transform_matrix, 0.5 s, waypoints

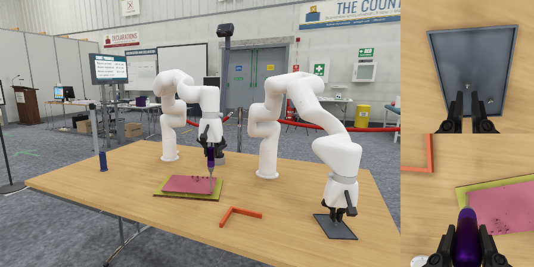R 444 153 227, 2 1 -100, 10 -99 -1, 31. L 431 657 43, -10 -4 -99, 31 -95 0, 11. Camera 1371 569 547, -87 -44 -23, -45 89 -1
right matrix: 0.995 0.102 0.019 0.444 0.101 -0.995 0.011 0.153 0.020 -0.009 -1.000 0.227; gripper: 0.031
left matrix: 0.944 0.314 -0.097 0.431 0.312 -0.949 -0.035 0.657 -0.103 0.003 -0.995 0.043; gripper: 0.011

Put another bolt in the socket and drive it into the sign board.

right matrix: 0.994 0.103 0.019 0.446 0.103 -0.995 0.010 0.152 0.020 -0.008 -1.000 0.227; gripper: 0.000
left matrix: 0.945 0.312 -0.096 0.431 0.310 -0.950 -0.037 0.657 -0.103 0.006 -0.995 0.043
